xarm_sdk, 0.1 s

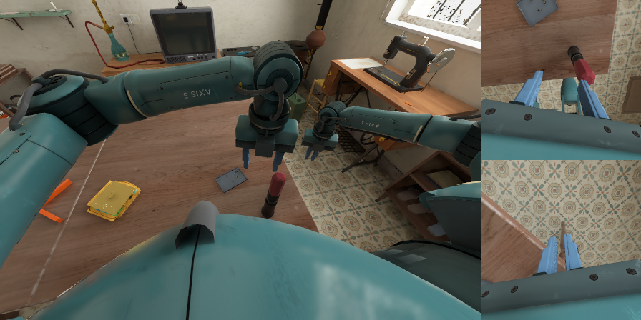R 467 -380 76, 0 -1 -100, -49 -87 1, 13. L 325 -109 273, 0 0 -100, -34 -94 0, 58. Base. Camera 104 -15 577, 62 -12 -77, -20 -98 0
right.set_servo_cartesian([466.9, -380.1, 75.7, 179.5, -0.4, -29.5])
right.set_gripper_position(98)
left.set_servo_cartesian([325.4, -109.0, 273.0, -180.0, 0.2, -19.6])
left.set_gripper_position(448)
base.move(0.0, 0.0, 0.0)

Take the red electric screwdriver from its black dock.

right.set_servo_cartesian([466.9, -380.0, 75.7, 179.5, -0.4, -29.6])
left.set_servo_cartesian([312.1, -134.9, 273.0, -180.0, 0.1, -19.7])
